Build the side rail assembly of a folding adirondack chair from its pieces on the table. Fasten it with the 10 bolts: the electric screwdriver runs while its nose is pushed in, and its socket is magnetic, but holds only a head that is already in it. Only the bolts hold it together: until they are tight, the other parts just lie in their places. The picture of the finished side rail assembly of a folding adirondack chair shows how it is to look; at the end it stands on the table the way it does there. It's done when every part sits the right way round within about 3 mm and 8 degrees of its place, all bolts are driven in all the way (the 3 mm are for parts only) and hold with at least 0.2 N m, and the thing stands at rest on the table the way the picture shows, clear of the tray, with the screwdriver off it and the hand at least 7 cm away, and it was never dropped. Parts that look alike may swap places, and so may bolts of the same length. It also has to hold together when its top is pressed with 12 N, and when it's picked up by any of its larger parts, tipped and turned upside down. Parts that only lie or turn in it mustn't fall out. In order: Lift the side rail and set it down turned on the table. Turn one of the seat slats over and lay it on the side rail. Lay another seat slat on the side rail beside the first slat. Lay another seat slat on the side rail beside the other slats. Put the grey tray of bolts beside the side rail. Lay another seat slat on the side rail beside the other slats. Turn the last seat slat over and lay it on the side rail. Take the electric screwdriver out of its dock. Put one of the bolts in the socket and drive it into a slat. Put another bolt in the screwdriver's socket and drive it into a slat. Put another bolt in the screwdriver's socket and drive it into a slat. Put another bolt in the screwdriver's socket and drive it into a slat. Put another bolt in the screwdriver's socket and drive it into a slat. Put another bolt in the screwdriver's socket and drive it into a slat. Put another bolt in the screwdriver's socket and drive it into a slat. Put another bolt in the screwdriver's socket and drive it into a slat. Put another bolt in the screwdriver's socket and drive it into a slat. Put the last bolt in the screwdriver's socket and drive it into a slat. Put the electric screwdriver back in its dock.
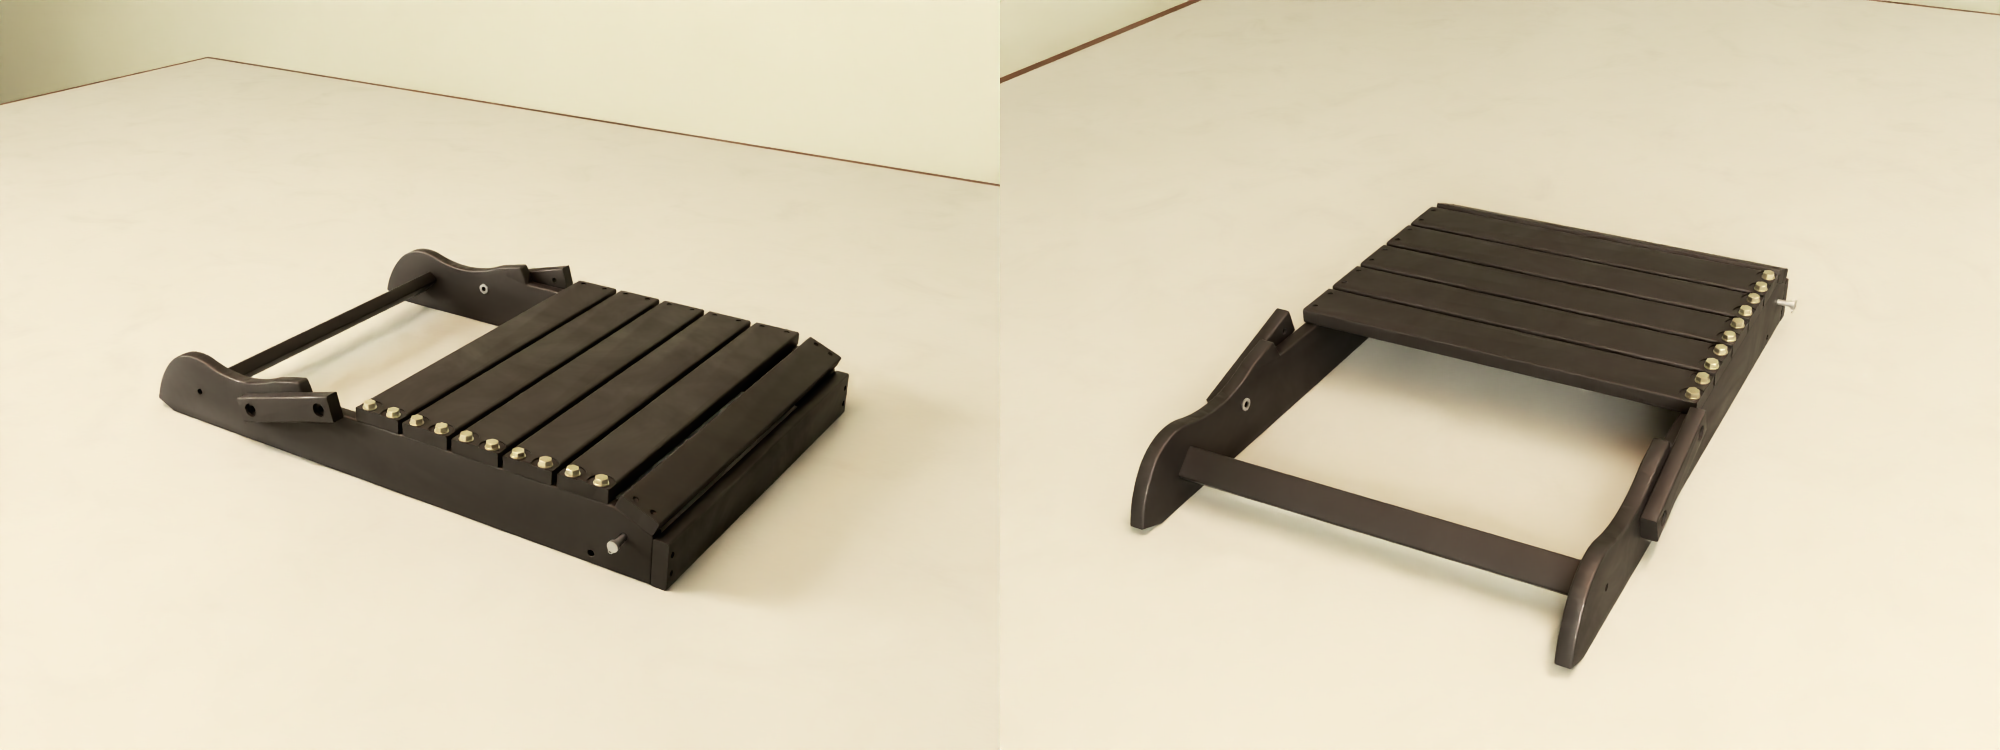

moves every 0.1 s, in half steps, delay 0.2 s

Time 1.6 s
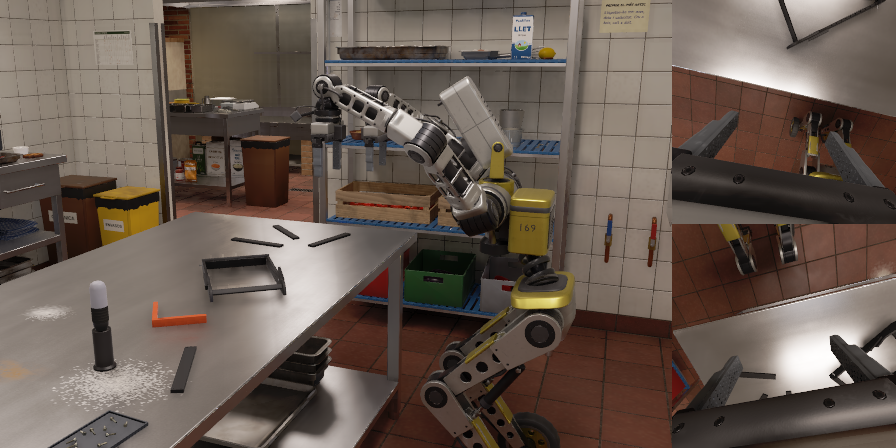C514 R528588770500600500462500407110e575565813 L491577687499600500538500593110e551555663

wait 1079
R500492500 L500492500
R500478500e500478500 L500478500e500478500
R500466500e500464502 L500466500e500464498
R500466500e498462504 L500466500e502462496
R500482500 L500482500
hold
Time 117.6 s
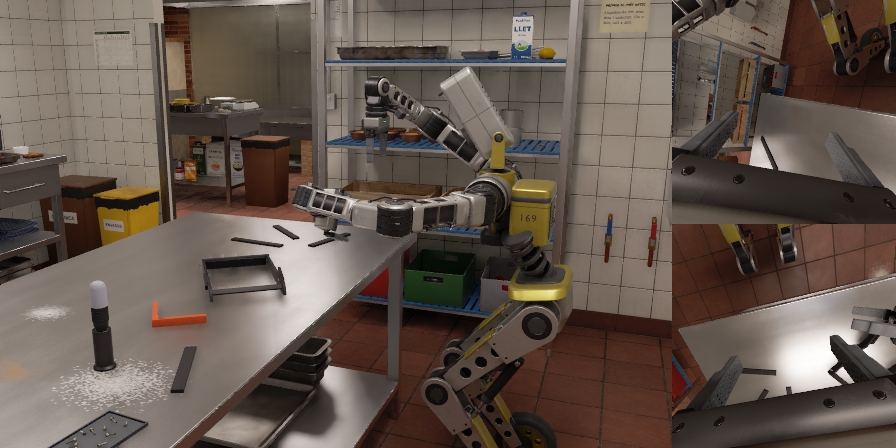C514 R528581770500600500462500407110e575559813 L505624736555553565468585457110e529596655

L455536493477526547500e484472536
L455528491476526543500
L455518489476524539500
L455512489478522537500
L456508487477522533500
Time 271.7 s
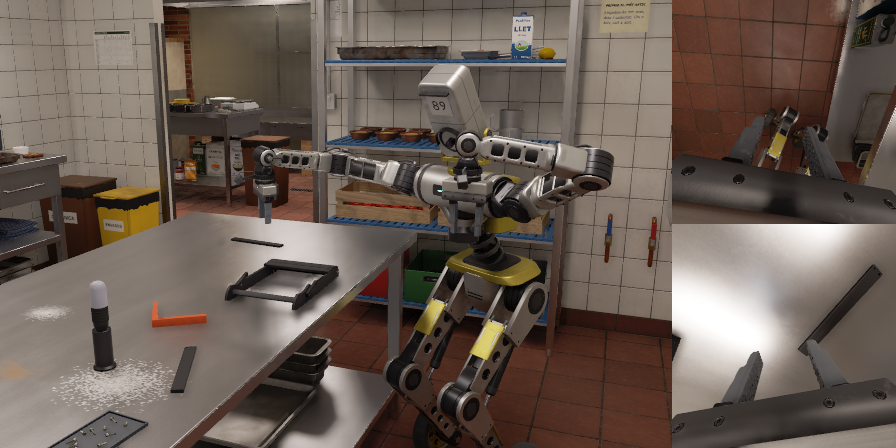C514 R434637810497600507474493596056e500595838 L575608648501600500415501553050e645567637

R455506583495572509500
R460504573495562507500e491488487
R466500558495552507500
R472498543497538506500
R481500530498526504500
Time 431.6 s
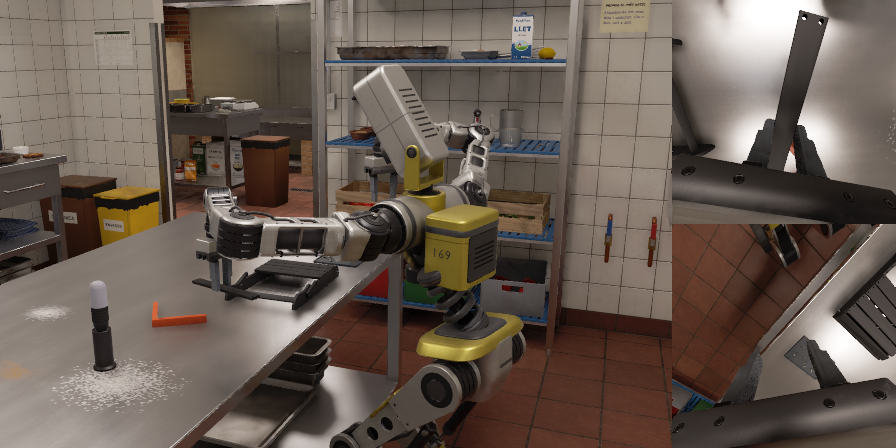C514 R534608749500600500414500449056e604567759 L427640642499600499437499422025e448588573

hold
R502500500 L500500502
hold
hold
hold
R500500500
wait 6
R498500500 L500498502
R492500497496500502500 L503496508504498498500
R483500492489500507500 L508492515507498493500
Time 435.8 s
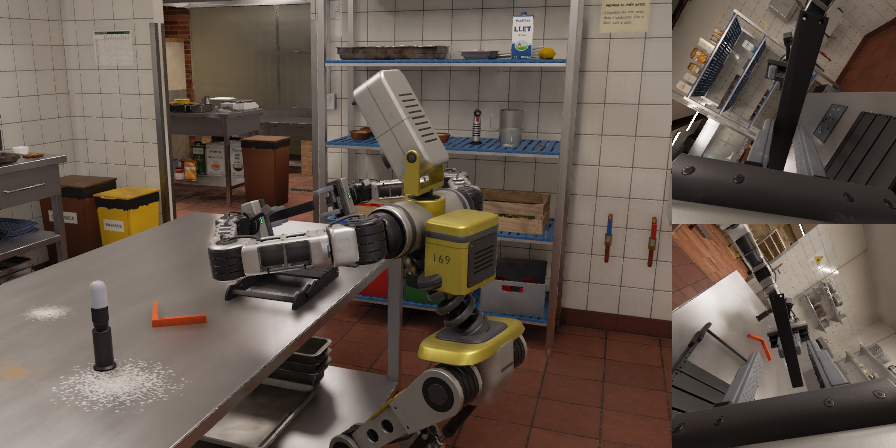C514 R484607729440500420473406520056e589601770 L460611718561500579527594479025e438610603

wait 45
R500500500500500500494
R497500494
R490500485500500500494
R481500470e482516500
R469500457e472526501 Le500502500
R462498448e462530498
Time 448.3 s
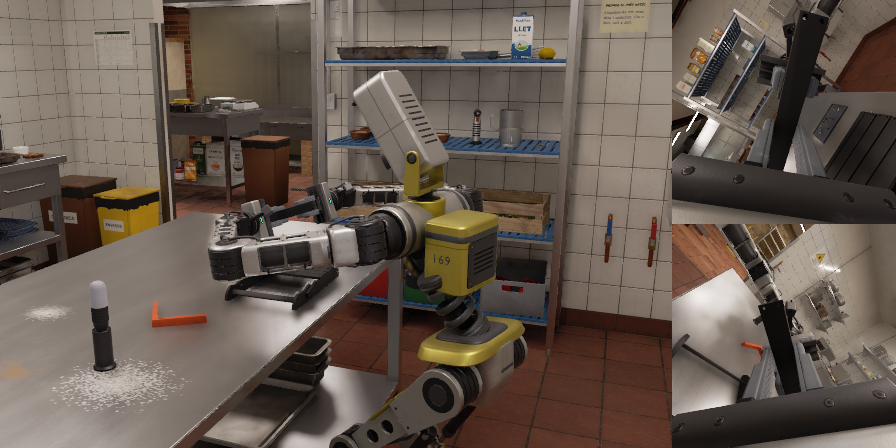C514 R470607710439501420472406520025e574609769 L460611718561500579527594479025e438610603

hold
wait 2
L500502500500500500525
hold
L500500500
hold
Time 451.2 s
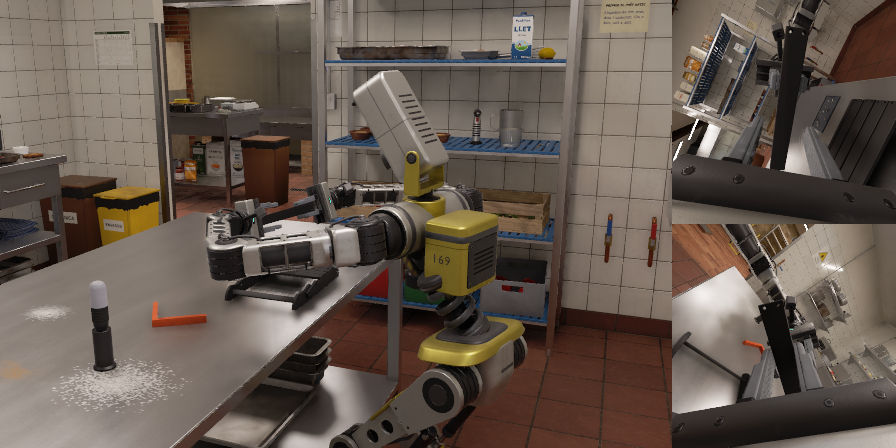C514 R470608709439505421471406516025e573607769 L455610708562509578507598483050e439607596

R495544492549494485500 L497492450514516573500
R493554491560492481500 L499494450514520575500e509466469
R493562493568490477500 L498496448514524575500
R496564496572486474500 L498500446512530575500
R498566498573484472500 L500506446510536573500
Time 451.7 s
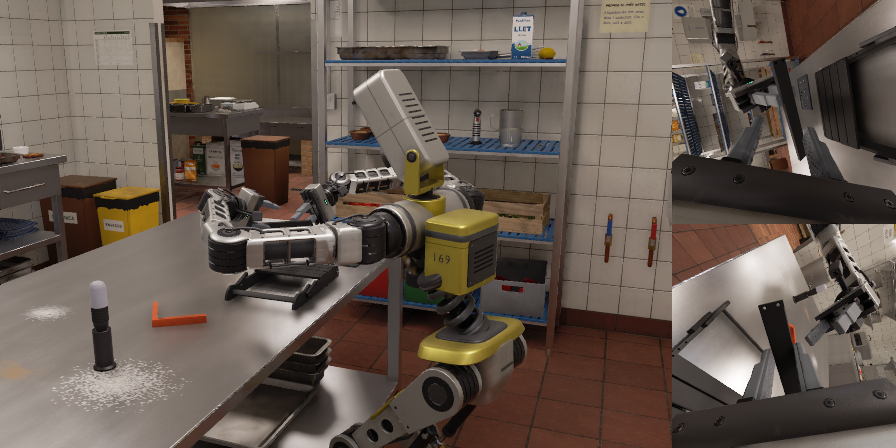C514 R468620707449549430458414471025e565587766 L454608695558539571444583500050e441599587

R498562502573482470500e422406428 L498504446510540571500
R500560502573480470500 L498504446507544568500e507482487
R500556502571480468500 L496502444505548566500
R500552500567478469500 L496500442503552562500
R498546500561480469500 L496504440502554560500
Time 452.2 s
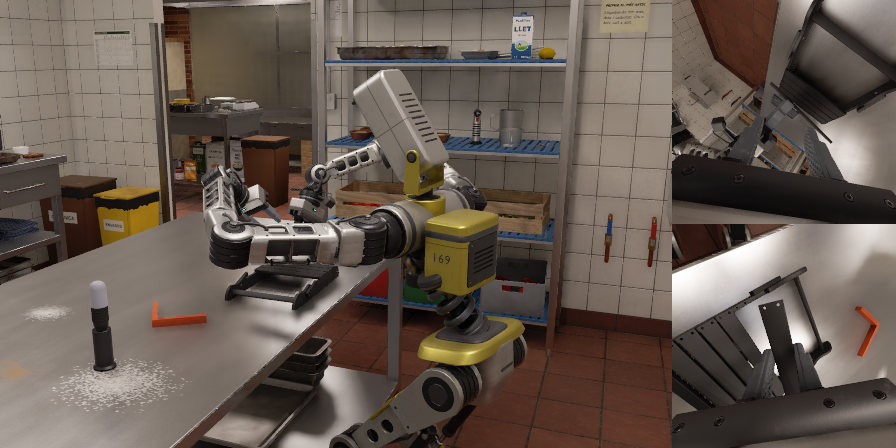C514 R468637708479594473450466420025e544565747 L453610680547568556412532535050e443594582

R500538502551482470500 L496504442500558556500
R502530502540484476500e446504423 L498502442498562553500
R502524502528488481500 L496500442493564551500
R502514500519492486500 L496500442491566547500e504484498
R500506500509496493500 L496500442489568543500
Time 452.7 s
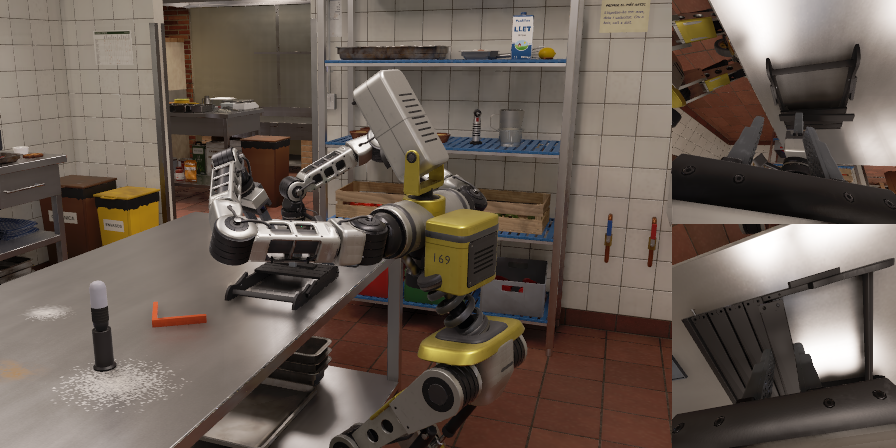C514 R468646708504599514462515409025e527564726 L451610664530589534438491578050e444592581

R500504500e494508501 L496500442486570540500
R500502500500500500500 L498496442486570536500
R500500500 L498492448483566530500
L497492454483558526500
L496494464486546520500e504490498
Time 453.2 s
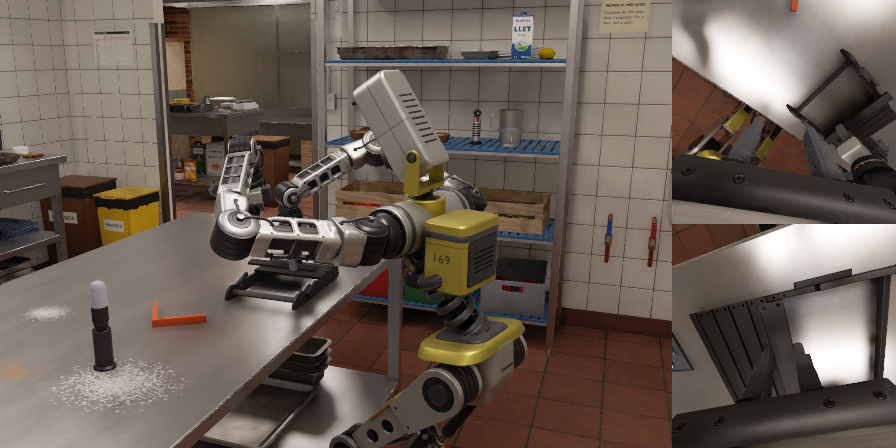C514 R468647708507598518464520409025e525566725 L450609649511599510500490599050e445589580

L495496472489534513500e507484489
L496498480493522509500
L499500492494512505500e506488495
L500500498
L500498500
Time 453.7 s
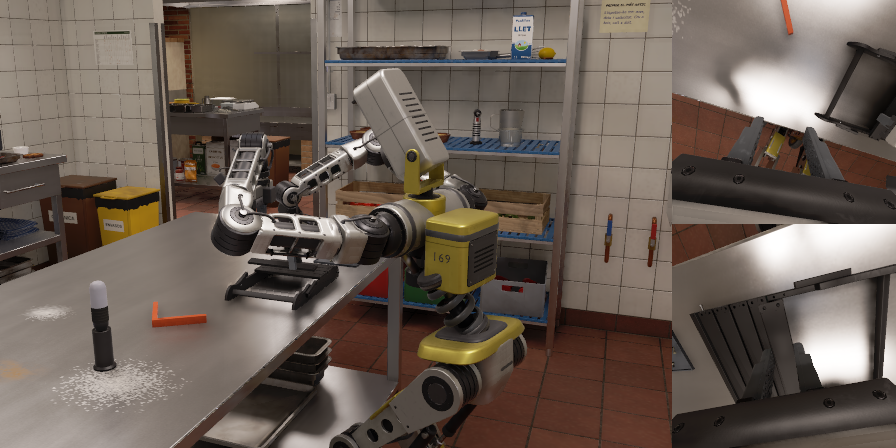C514 R468647708507598518464520409025e525566725 L449609642500600500529500596050e446586578

R500498500
hold
hold
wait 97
R502504500
R502510498
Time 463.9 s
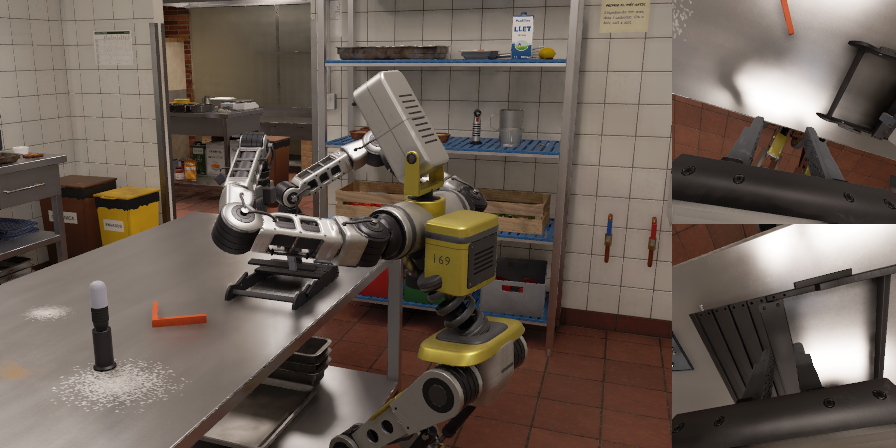C514 R468647708507598518464520409025e525566725 L449608642500600499529501596050e447586578

R504518496
R503522494
R506522495
R506520497e495514509
R504516498
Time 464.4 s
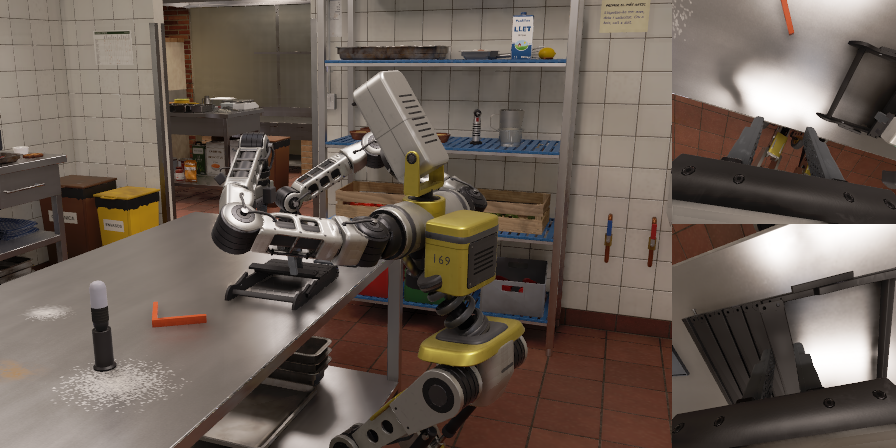C514 R469652707507598518464520409025e524567725 L449608642500600499529501596050e447586578

R500510500e495514511
R498508500
hold
R500502500
hold
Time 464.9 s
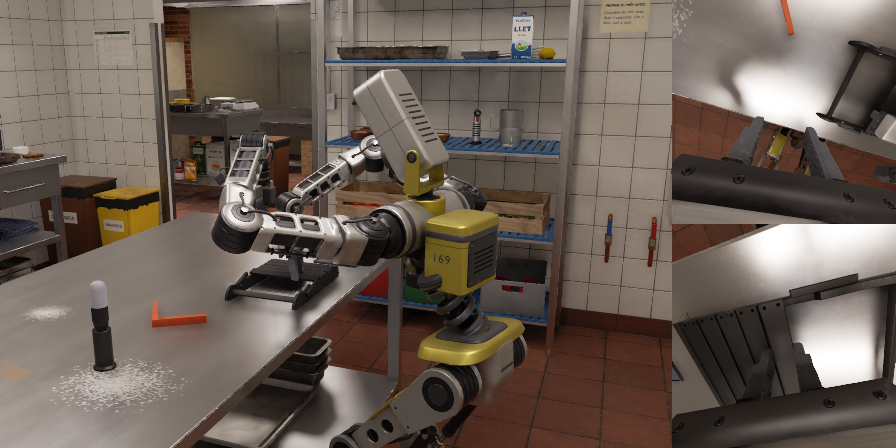C514 R469655707507598518464520409025e523570727 L449608642500600499529501596050e447586578

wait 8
R500500500500500500515
R500500500500500500508
hold
hold
hold
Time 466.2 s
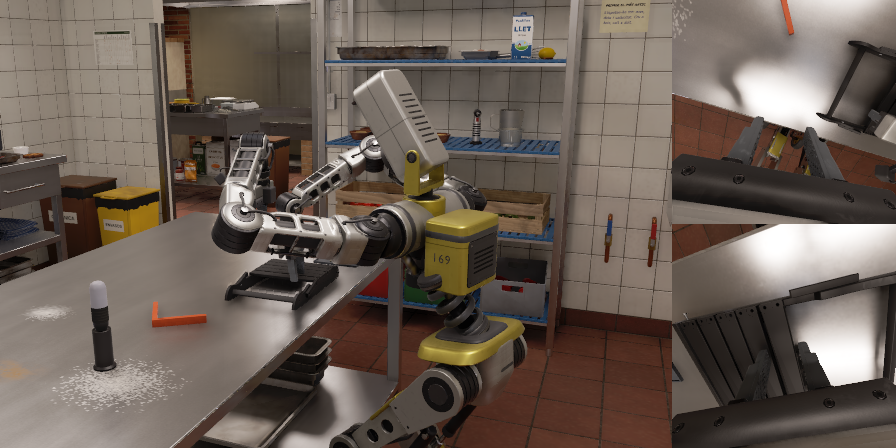C514 R469655707507598518464520409033e524570727 L449608642500600499529501596050e447586578

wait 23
R498492500
R496486502500500500495
R485478506498500500500
R469476511494500503495
R446482520490500503500
R426488526487500505495
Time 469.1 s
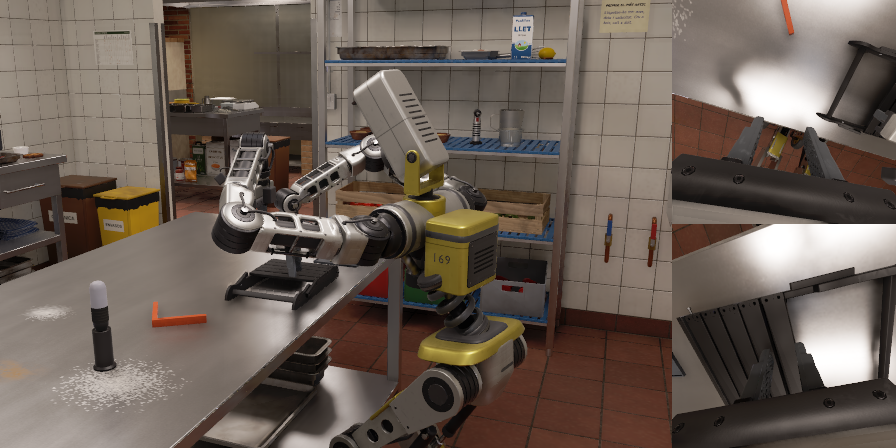C514 R466651708506598516464518409023e524570727 L449608642500600499529501596050e447586578

R415494531485500506500
R413498533485500506495
R427506528487500505500
R442510520490500505496
R459516514494500505500
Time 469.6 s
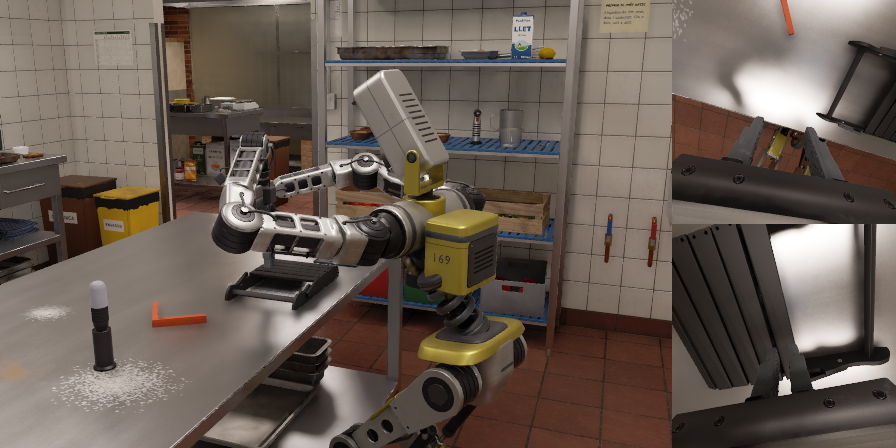C514 R445649716502600503463504407013e516586722 L449608642500600499529501596050e447586578

R475520509496500504497
R488518505
R496512500
R498506498
hold
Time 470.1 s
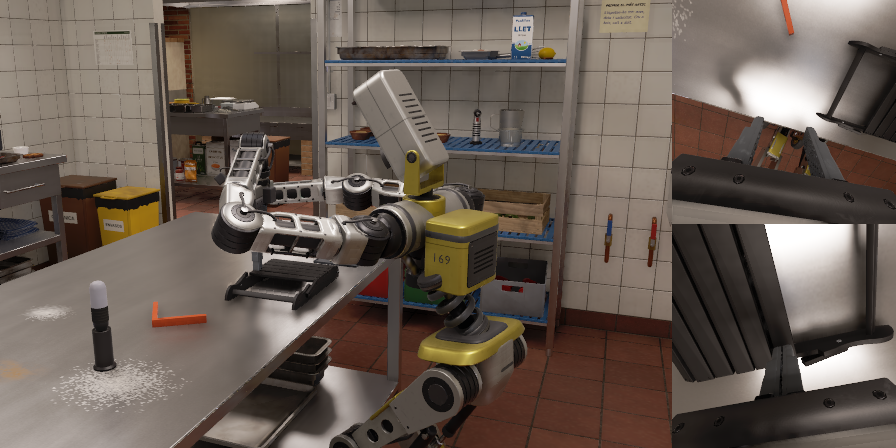C514 R440653718500600499463499407000e512595714 L449608642500600499529501596050e447586578

hold
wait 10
R500502500
R498504502
R498506502
hold
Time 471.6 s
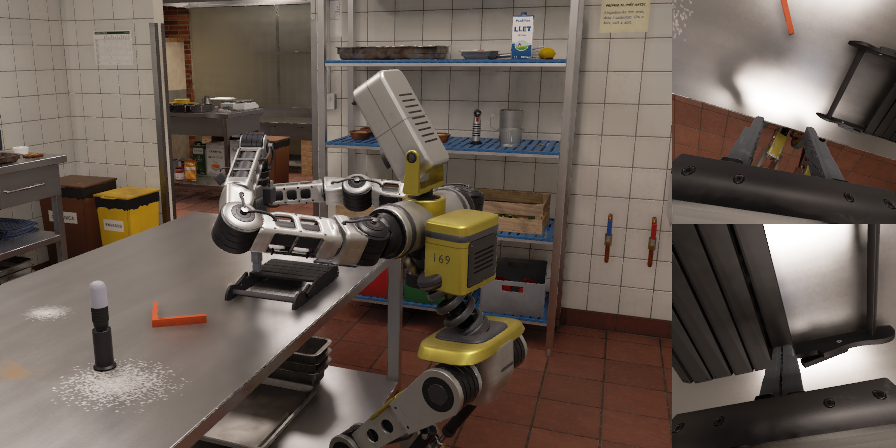C514 R439654718500600500463500407000e511596713 L449608642500600499529501596050e447586578

R500504500
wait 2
R500502502
hold
R500502504
R500502504
R500502504
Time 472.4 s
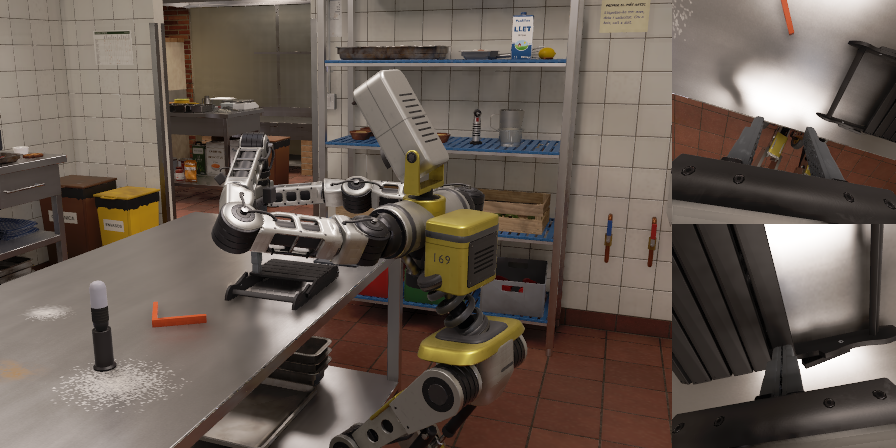C514 R439654719500600500463500407000e511597713 L449608642500600499529501596050e447586578

hold
R500496502
R500492500
R500490500
R500490498
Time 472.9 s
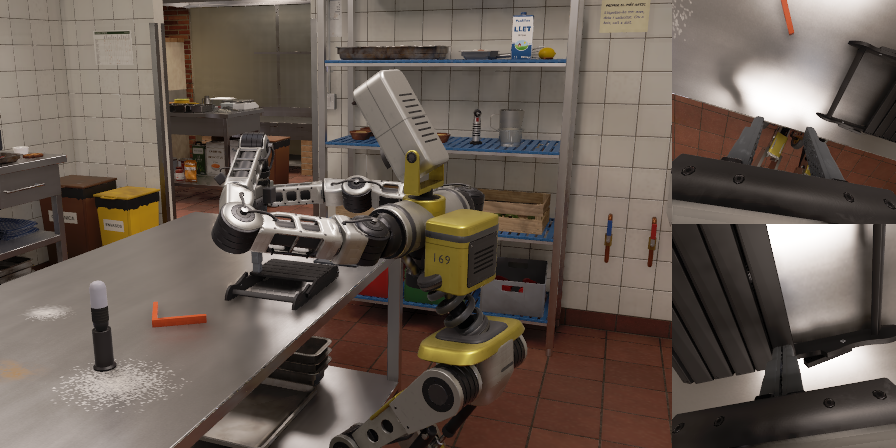C514 R439654719500600500463500407000e511596714 L449608642500600499529501596050e447586578

hold
hold
hold
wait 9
L500500500500500500520
R500496500 L494498497500500502500
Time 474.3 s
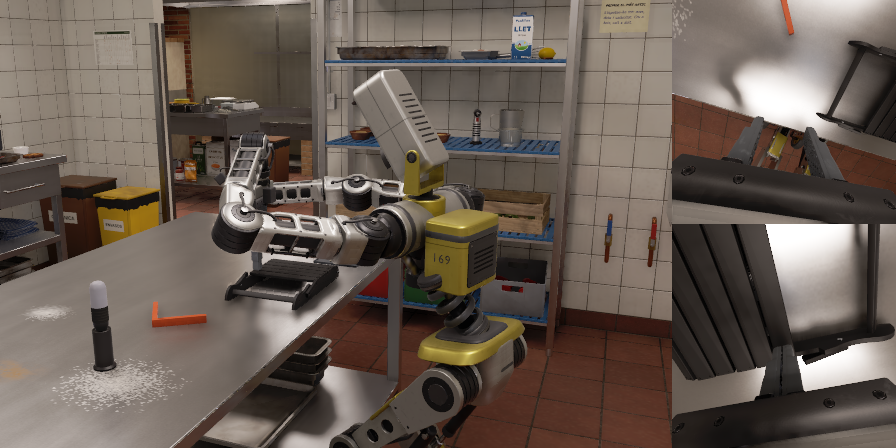C514 R439652719500600500463500407000e511596714 L449608642500600499529501596050e447586578

R500488500 L487496491500498502500
R504478502 L476494480498492504500e512490483
R511470505500502500540 L463490472497486506500e519480474
R523462510500504500540 L447486459497482508500e525480467
R537456512500508500538e535446569 L432486447495478511500e528482463
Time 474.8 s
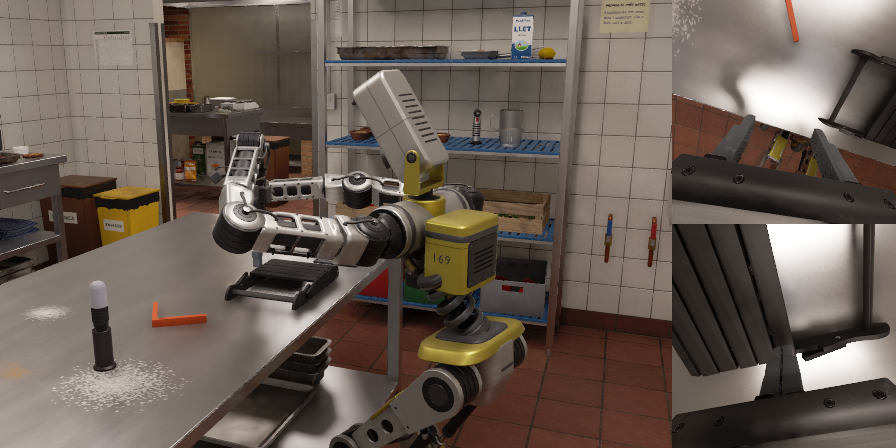C514 R440648719500600500462500407012e513592716 L444607638497600498524503597070e449584575

R554454518500510500500 L421488438495474513500e528486465
R567456523500512500500 L415490435496472517500e525490469
R579462526500516498500 L412494431496472517500
R585466527498518498500 L412496431496472517500e512508481
R588466531498518498500 L412500431496470517500
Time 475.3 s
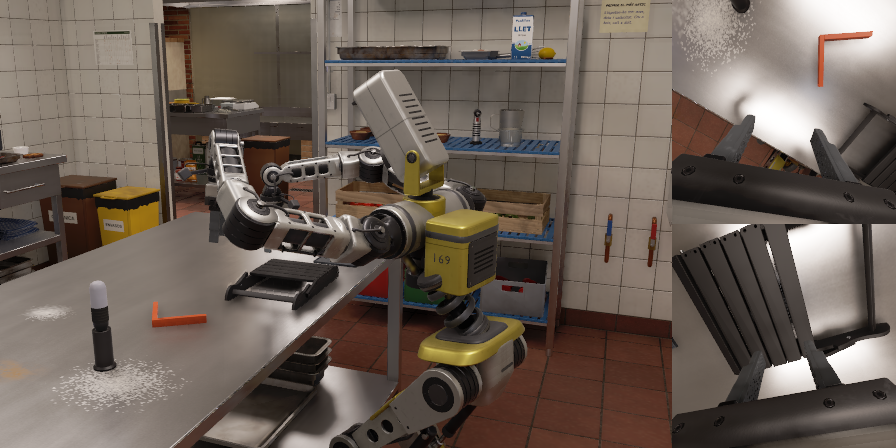C514 R455637724499600501453500412050e527576736 L424604623487599493500507600070e455581566

R590464531500518498500 L410498431496470519500
R588466531500518498500 L410502431496472519500
R588468531500518498500 L410504431498472520500
R588468531500518498500e584470533 L412508433498472520500
R590468531500518498500 L417516435498472518500
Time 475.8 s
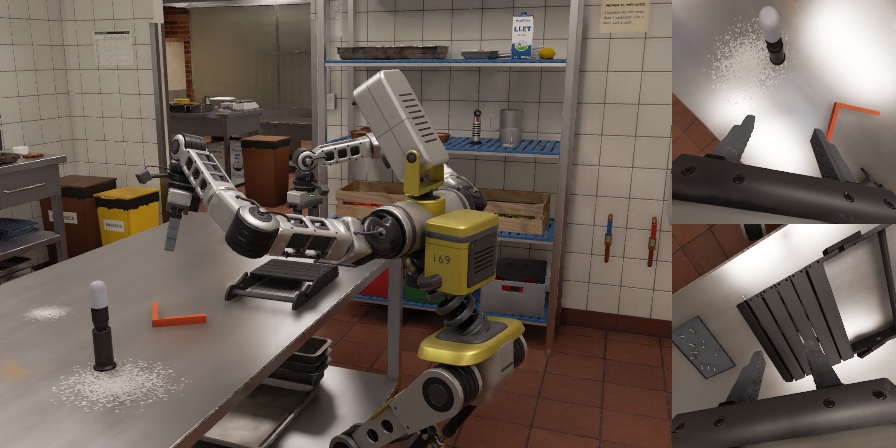C514 R479628732499600500439500421050e549565750 L400604605475596486473507596070e456585564

R590466531500518498500 L425520442500476518500e502504498
R590464531500518498500e589484521 L436520450500480516500
R590464531500518498500 L450514461499484514500
R590466531500518498500 L463512474501488510500e494512503
R590468531500516496500 L478510484501494506500
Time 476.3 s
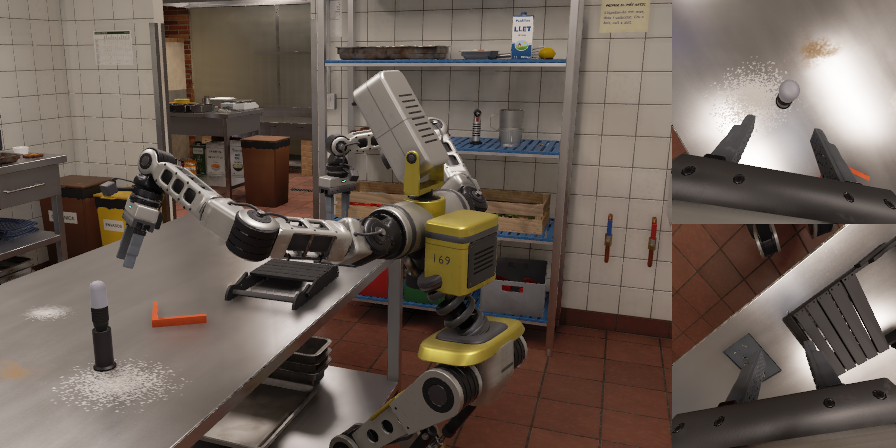C514 R502618740499600500427499432050e573560756 L382609590466592480453502588070e456585564

R588468529500516498500e587506505 L489504493
R577470526500516498500 L496500498
R565474521500514498500
R550480517500510498500
R537486512500506498500
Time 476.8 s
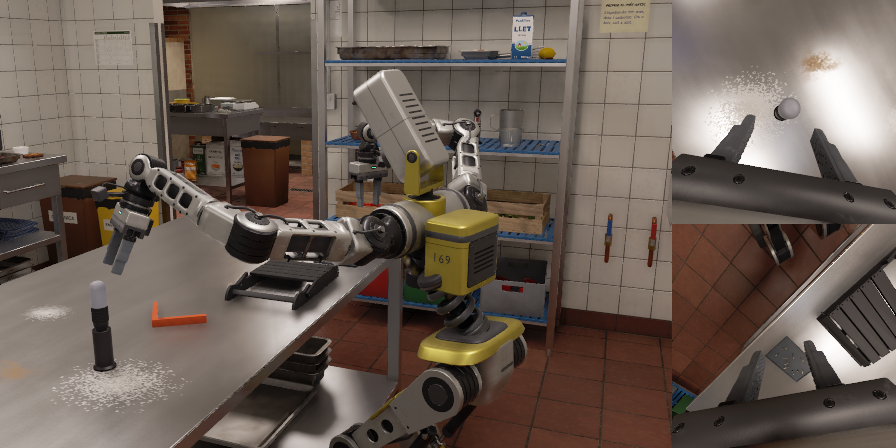C514 R524610746499600500418500443050e595563758 L379610588464591479451501587070e455587564

R523492508500504498500
R509496505
hold
hold
hold
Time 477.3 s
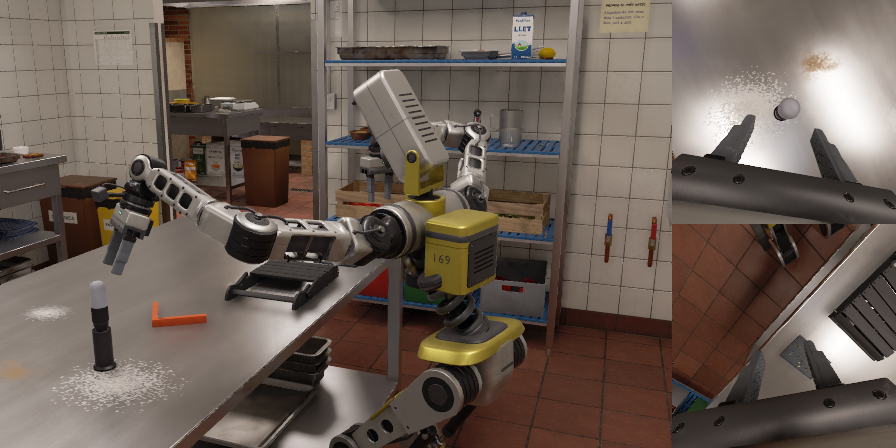C514 R529608748500600500416500446050e600565758 L379610588464591479451501587070e455587564

hold
hold
hold
hold
R502500500
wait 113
L498502500
L496508500
L492520499
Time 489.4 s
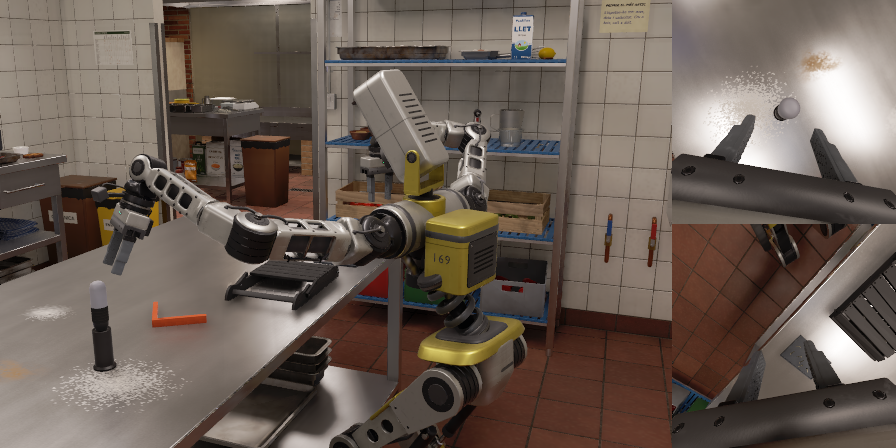C514 R529608748500600500416500446050e600565758 L379610588464591479451500587070e455587564

L485536496
L479552492
L473564489
L470568487
L472566487
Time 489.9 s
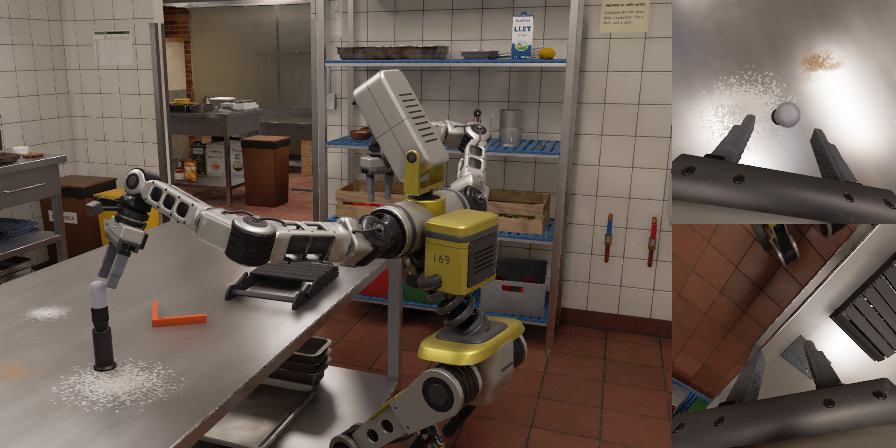C514 R529608748500600500416500446050e600565758 L374621587464591479451501587070e455590564

L477556488
L483542490
L489528493
L494516497
L498508498
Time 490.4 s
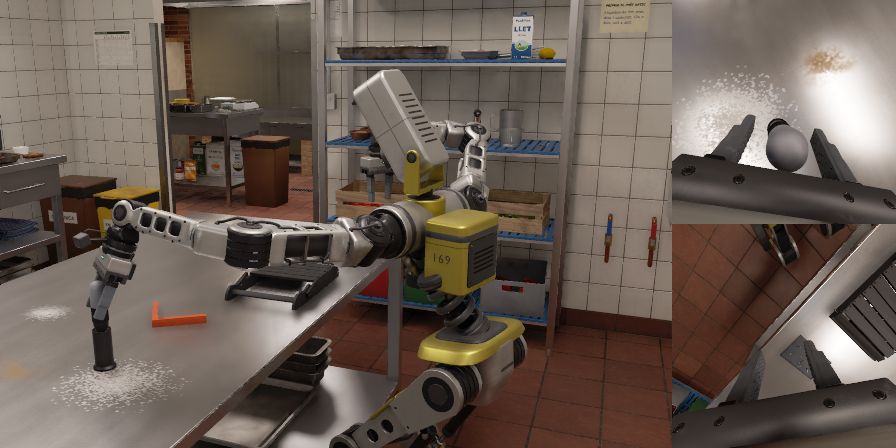C514 R529608748500600500416500446050e600565758 L369634584464591479451501587070e453592565

hold
hold
L500500500
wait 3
L500500500500500500460
L500500500500500500460
L500500500500500500460
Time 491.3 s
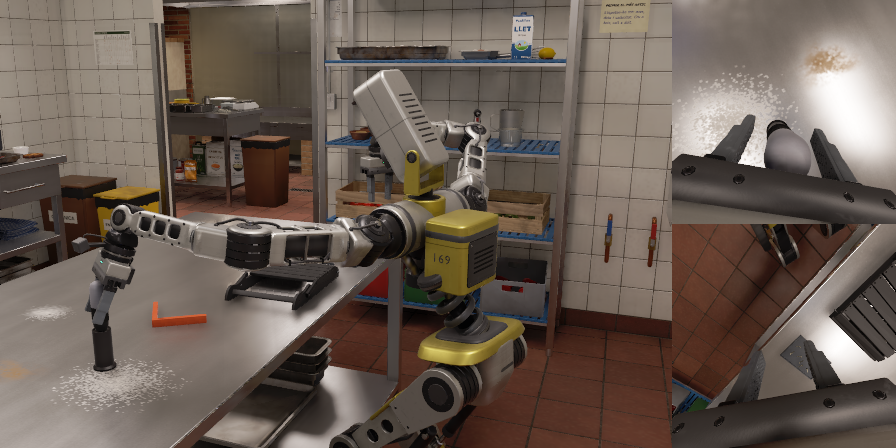C514 R529608748500600500416500446050e600565758 L368635584464591479451501587059e453592565

L500500500500500500490
L500500500500500500490
L500500500500500500490
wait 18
R500500500500500500540
R506500501500502500540 L500498500
R512500503500502500540 L500494500
R516500502500504500520 L502484500
